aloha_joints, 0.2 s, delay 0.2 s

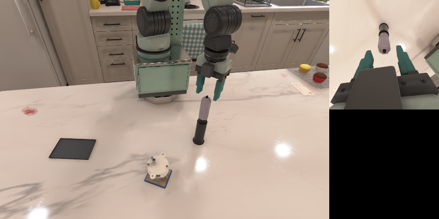R joints -18 21 1 124 -1 36 71, 361 99 244, 0 0 -100, -77 -63 0, 55. Camera 847 -150 596, -76 16 -63, 19 98 2
[-0.322, 0.362, 0.026, 2.158, -0.013, 0.621, 1.237, 0.58]

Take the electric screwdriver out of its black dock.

[-0.331, 0.480, 0.019, 2.184, -0.016, 0.477, 1.242, 0.58]
